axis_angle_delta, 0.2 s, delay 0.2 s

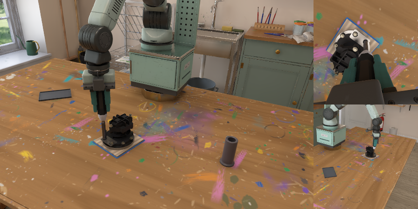R 490 7 155, 0 1 -100, 55 -83 -1, 30. Camera 1057 463 545, -80 -37 -47, -43 90 3

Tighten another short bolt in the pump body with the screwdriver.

position: -0.1 0.0 -0.5; rotation: 0.22 -0.96 -0.15 0.3; gripper: 0.0
